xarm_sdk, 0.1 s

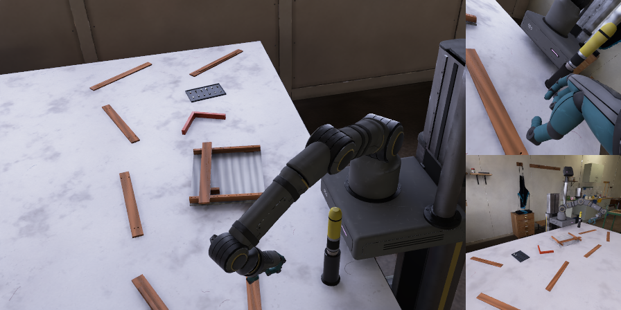R 412 228 852, 6 -18 -98, -95 -30 0, 22, tips 13 16 91, 14 63 91, 5 37 60. Base. Camera 563 1019 1802, -10 -80 -59, -98 17 -6
arm.set_servo_cartesian([412.2, 228.0, 852.0, 179.9, -10.9, -72.5])
arm.set_gripper_position(228)
arm.move_thumb(13.2, 15.7, 90.8)
arm.move_index(13.9, 63.1, 90.6)
arm.move_middle(5.3, 36.8, 60.3)
base.move(0.0, 0.0, 0.0)

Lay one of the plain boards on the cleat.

arm.set_servo_cartesian([420.2, 196.4, 826.5, 179.7, -12.5, -82.5])
arm.set_gripper_position(314)
arm.move_thumb(13.1, 10.4, 91.2)
arm.move_index(13.4, 69.0, 91.6)
arm.move_middle(5.3, 36.9, 62.6)
